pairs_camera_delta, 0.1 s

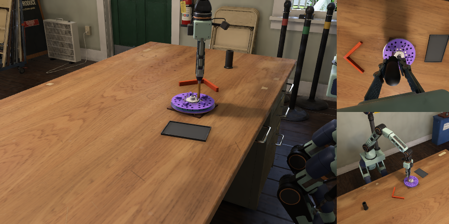R 117 -160 1203, -1 90 43, -4 43 -90, 32. Base. Camera 509, 1 -91 -42

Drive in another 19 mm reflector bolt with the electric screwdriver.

position x=+0 y=+1 z=+1 rotation rx=+0.0 ry=+0.0 rz=-0.1 grip=-32 | base forward=+0 left=+0 turn_left=+0.0
